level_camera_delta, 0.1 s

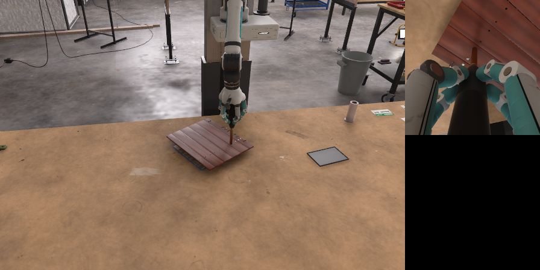R 124 695 1150, 6 100 3, -35 -1 94, 27, tips 0 -21 147, 20 -6 146, 13 17 147, -12 18 147, -21 -7 147. Base. Camera 864, 0 56 83, 100 0 0

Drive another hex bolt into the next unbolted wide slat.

R500499501500500500485t500526484i468511477m481473477r520471476l534512475 B500500500
